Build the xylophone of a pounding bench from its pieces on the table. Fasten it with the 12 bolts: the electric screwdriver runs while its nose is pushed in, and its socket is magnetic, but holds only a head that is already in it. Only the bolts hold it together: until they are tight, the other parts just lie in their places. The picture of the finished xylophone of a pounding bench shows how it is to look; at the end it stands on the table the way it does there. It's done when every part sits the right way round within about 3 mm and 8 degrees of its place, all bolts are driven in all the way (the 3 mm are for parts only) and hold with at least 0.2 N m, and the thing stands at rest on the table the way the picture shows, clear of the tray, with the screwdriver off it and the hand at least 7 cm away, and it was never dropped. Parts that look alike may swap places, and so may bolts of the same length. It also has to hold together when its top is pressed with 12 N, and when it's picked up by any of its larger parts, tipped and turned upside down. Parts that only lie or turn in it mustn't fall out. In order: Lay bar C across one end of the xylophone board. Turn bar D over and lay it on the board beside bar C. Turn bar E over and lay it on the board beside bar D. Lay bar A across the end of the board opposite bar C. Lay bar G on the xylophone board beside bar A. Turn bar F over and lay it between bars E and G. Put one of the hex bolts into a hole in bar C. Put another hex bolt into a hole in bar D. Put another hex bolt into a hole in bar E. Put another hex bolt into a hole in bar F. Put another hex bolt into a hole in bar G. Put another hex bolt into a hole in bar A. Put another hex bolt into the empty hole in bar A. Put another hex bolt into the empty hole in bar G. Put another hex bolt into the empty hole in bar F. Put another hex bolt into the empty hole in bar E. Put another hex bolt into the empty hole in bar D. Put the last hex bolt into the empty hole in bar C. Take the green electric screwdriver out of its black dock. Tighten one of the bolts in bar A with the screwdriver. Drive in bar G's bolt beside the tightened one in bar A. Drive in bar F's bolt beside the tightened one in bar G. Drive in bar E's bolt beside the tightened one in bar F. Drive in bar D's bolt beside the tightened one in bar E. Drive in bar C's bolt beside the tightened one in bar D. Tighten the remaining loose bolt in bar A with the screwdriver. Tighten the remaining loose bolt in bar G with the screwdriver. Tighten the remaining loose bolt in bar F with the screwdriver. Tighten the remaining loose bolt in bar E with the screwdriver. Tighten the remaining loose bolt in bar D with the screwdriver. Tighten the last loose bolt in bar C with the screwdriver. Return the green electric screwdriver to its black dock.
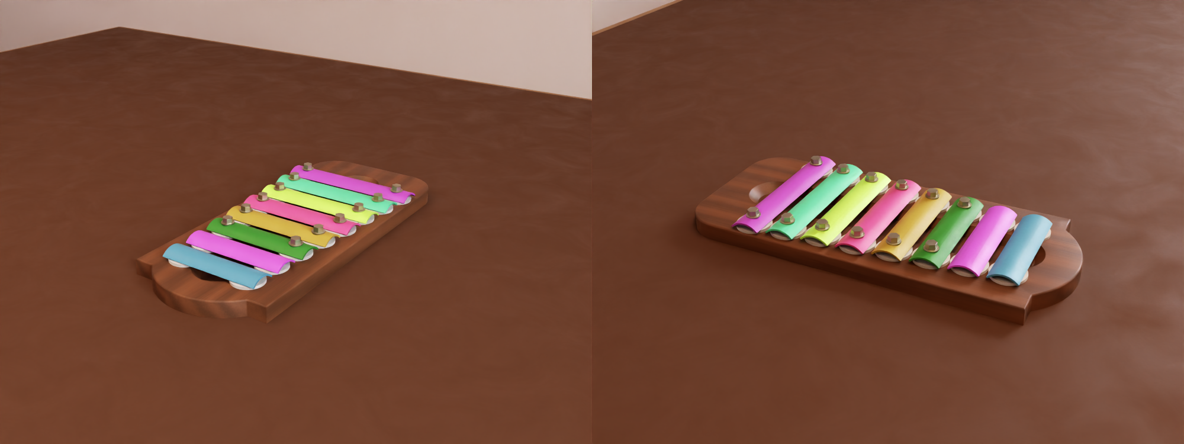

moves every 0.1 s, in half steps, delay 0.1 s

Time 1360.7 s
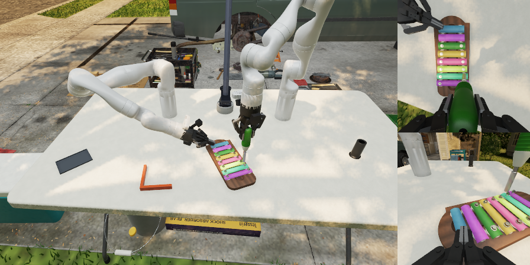C538 R513682467589546499499500400000e377602475 L546645433500600500594500533036e602530478

L502502490
L500502496
L501504497
hold
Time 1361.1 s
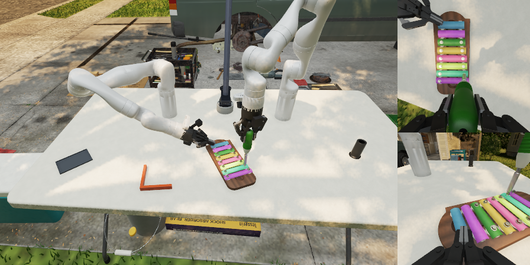C538 R513682467589546499499500400000e377602475 L547646431500600500594500533036e602531476

L500502500
L498502501
hold
L499502503
